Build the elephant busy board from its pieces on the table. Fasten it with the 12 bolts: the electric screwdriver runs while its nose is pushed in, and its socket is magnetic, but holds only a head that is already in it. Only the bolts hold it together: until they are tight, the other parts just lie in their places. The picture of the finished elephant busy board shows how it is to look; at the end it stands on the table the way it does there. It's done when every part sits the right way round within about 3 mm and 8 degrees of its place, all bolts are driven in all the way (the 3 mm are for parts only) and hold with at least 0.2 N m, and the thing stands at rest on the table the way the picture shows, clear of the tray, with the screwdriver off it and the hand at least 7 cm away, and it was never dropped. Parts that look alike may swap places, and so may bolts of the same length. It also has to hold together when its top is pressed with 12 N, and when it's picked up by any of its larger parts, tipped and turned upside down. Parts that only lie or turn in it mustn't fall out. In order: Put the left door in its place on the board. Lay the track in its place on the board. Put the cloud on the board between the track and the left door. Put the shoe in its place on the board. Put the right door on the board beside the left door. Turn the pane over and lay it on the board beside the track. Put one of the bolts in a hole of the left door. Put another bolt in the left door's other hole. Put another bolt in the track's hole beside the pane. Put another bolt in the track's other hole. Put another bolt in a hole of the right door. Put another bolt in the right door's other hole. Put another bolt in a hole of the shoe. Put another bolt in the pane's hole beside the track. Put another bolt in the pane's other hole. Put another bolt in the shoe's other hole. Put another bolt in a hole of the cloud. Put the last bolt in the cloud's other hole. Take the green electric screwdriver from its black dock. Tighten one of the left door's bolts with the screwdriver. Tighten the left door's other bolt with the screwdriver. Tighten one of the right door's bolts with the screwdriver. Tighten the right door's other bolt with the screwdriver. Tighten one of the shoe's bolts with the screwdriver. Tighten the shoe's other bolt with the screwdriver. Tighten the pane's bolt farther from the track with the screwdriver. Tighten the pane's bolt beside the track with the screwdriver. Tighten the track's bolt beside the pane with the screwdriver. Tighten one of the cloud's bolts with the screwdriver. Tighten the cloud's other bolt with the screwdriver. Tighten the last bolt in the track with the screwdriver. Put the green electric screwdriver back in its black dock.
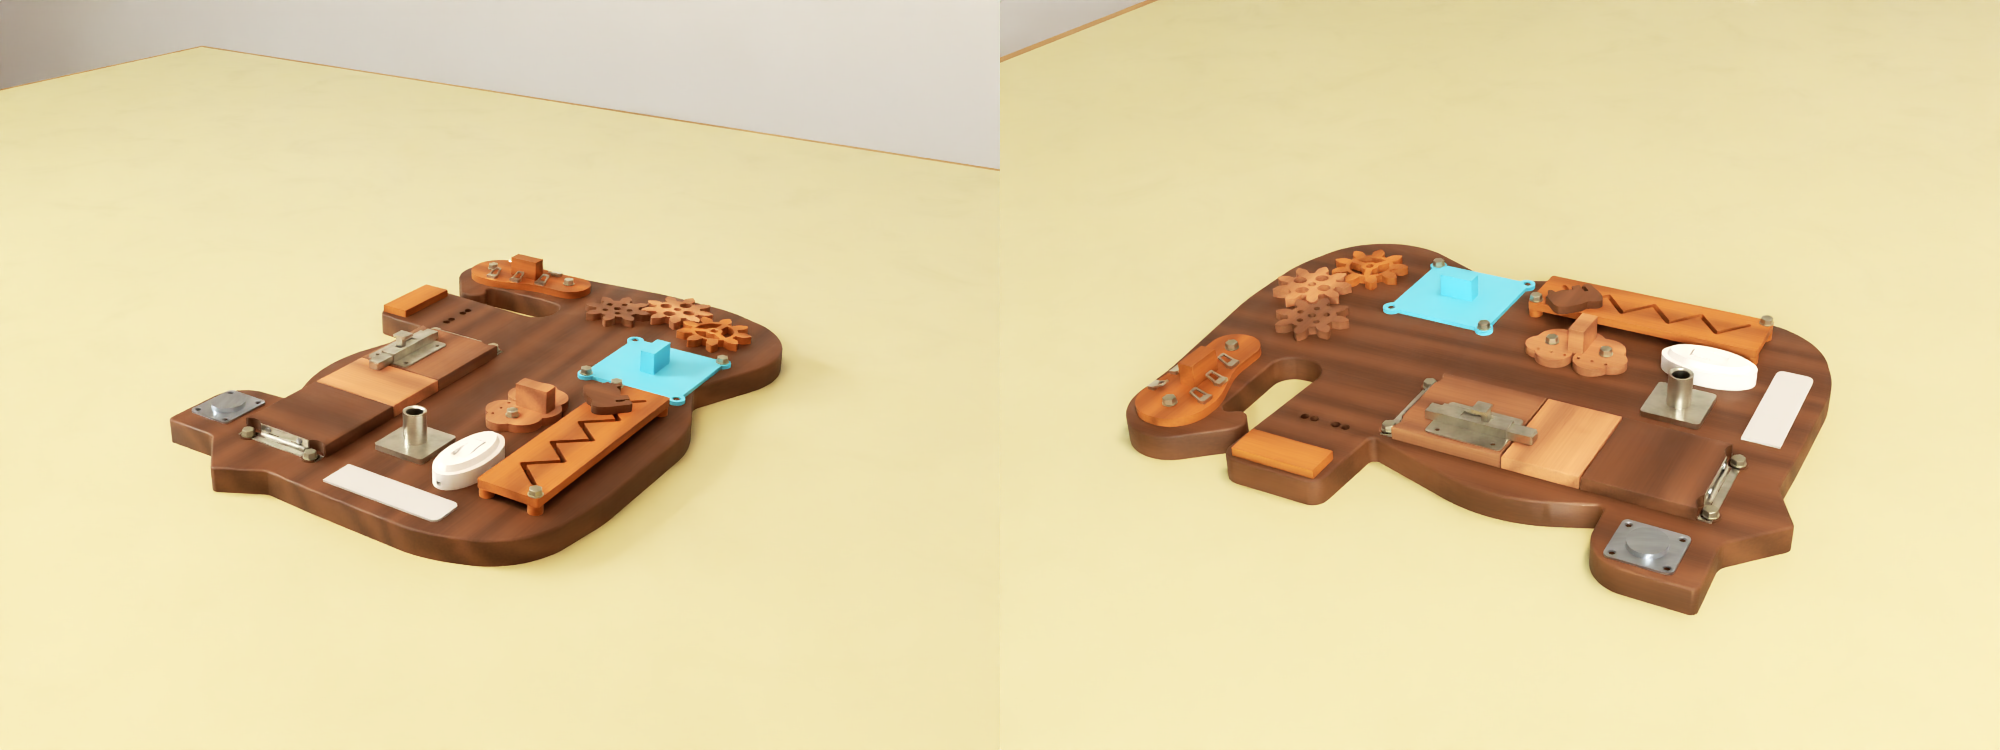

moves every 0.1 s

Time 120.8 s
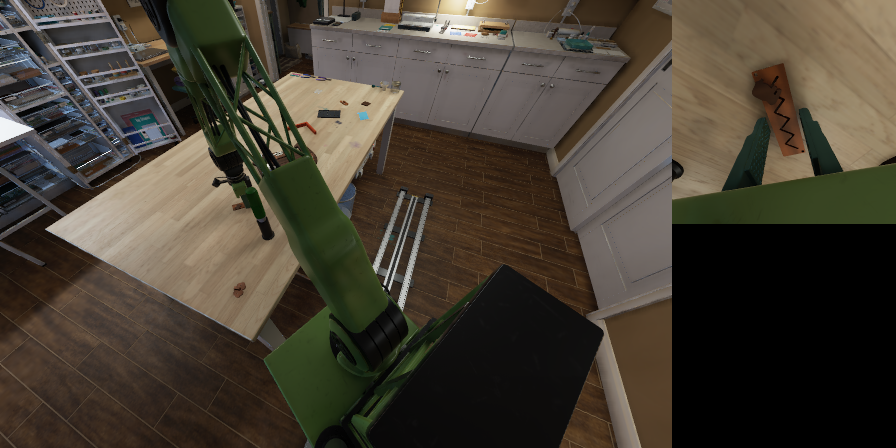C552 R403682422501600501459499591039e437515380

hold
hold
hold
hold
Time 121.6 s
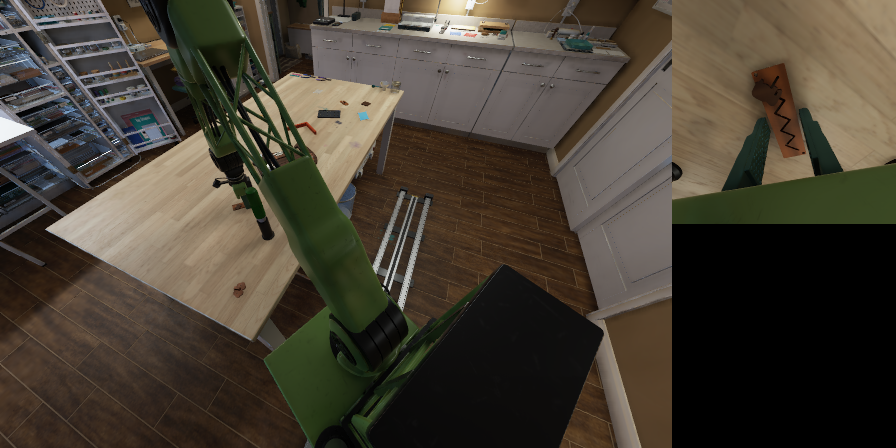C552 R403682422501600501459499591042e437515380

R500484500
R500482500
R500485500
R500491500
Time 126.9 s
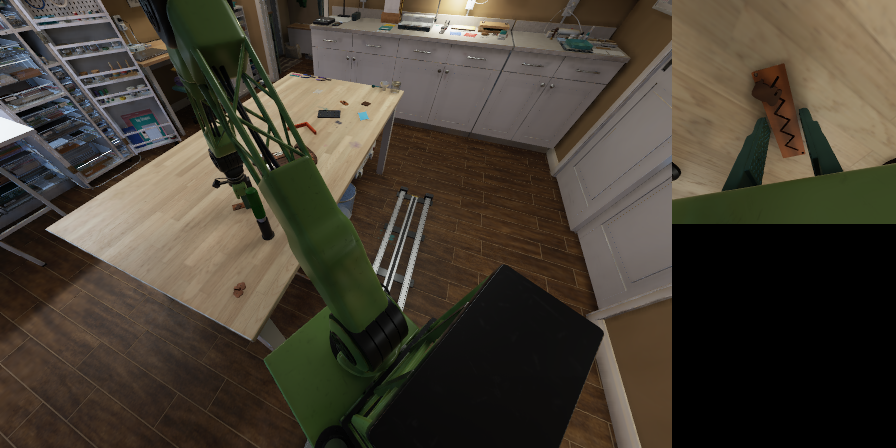C552 R403682422501600502458498591039e437515380

R500500500500500500489
hold
hold
hold
R500500500500500500495
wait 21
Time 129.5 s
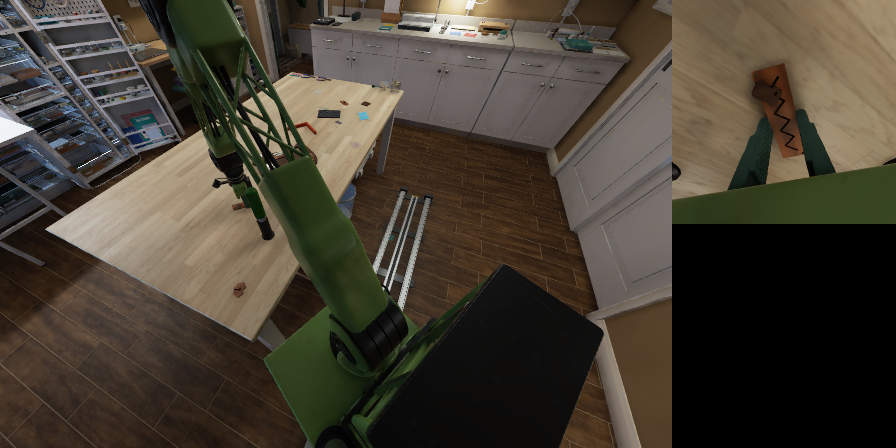C552 R403682422501600502458499591032e437515380

R500490500
R500477500
R502471503500506500500
R504476508500514500500
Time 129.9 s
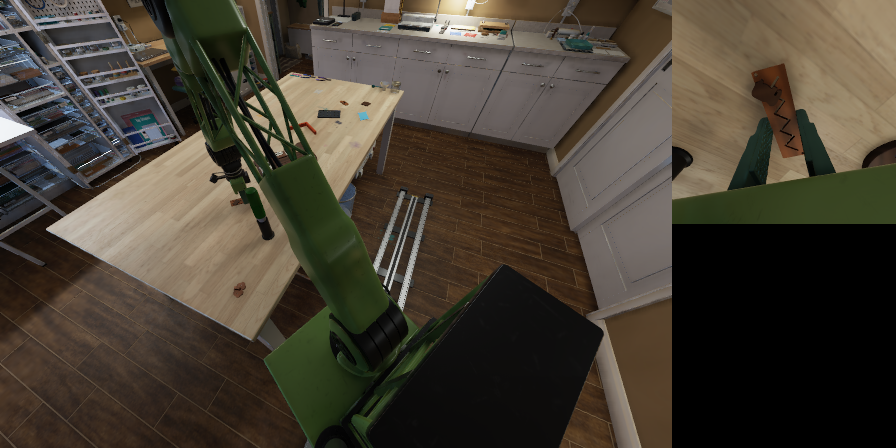C552 R404675422501600502461498592032e440511377

R507486514500522499500
R509494517500527499500
R510500519500530500500
R510500519500531500500
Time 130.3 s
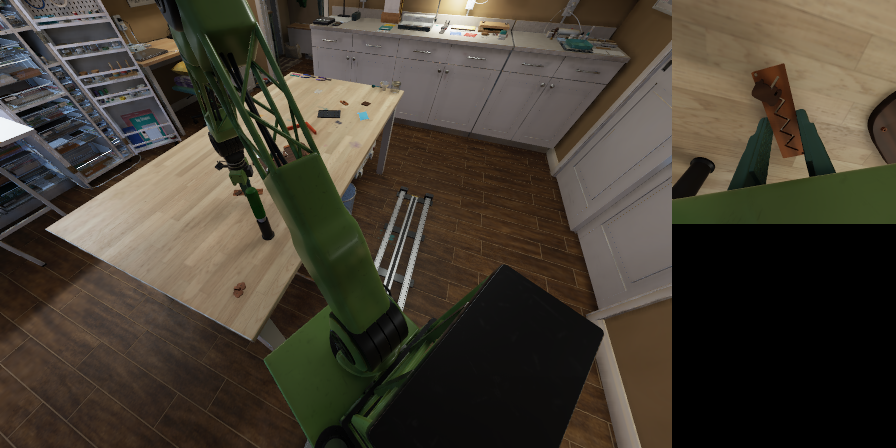C552 R408671429502600501498499600032e444509378

R510499519500531500500
R510500519500530499500
R510500518500530499500
R510499519501531500500
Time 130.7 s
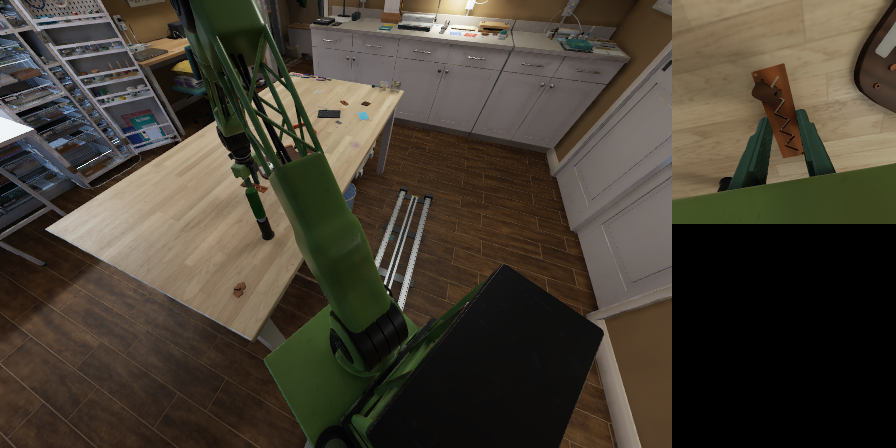C552 R413671437503600500542499591032e447511383

R510499519501531500500
R510499519500530500500
R510500519500530500500
R510500519500531500500
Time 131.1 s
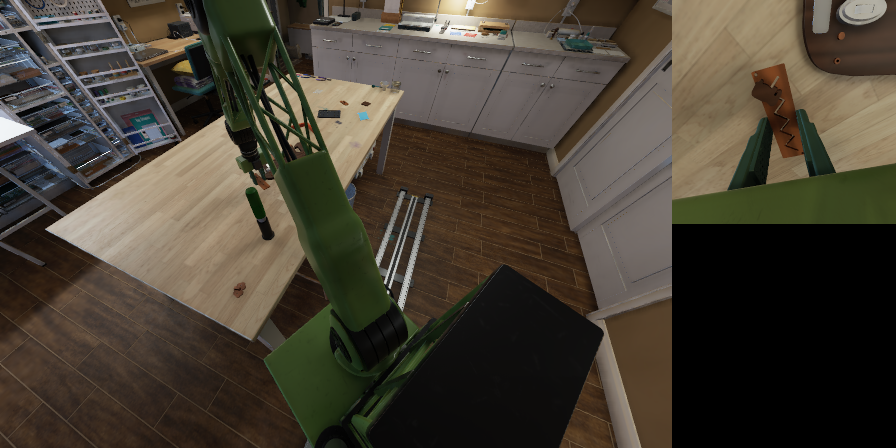C552 R417671443503600499574498567032e451513387

R510500518500531499500
R510500519500531499500
R510499519500530500500
R510500519500530500500
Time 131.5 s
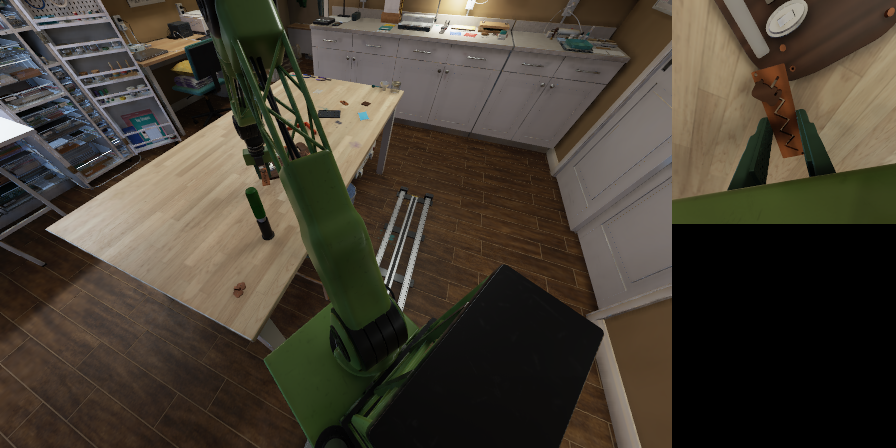C552 R422670451503600498598498521032e454515392

R511500519500531500500
R510500519500531500500
R509500519500531500500
R510500519499531500500
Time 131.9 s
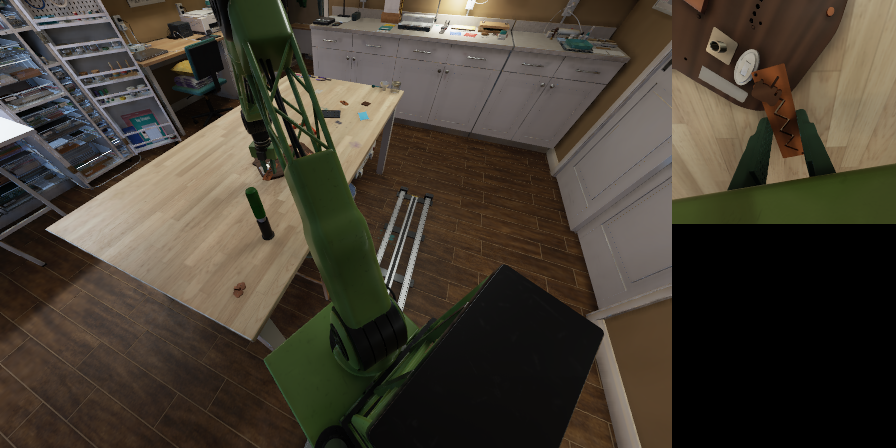C552 R427670459501600496597498475032e458517396

R510500519500530501500
R510499518500530501500
R509499518500531500500
R509500519500531500500
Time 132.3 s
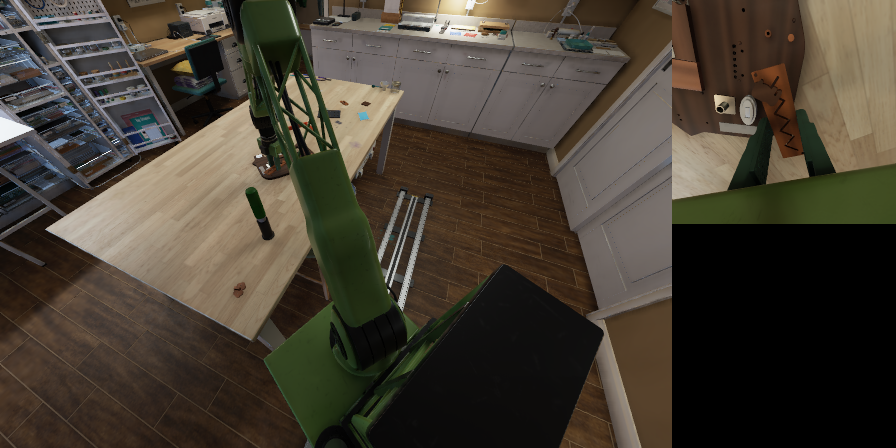C552 R430670466499600496576498435032e462519400

R509504517500527500500
R508508515500522500500
R504513509500514500500
R501517503500506500500
